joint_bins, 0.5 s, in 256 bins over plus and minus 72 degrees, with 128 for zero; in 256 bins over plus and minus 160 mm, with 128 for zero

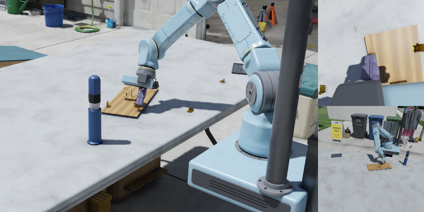R joints 39 55 39 99 -18 57 -136, 551 -31 40, -15 50 -85, 92 38 7, 0. Torso joints 458. Base. Camera -468 1252 680, 55 -75 -37, -80 -60 4

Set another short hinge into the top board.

128 129 128 128 128 128 128 0 128 128 128 128
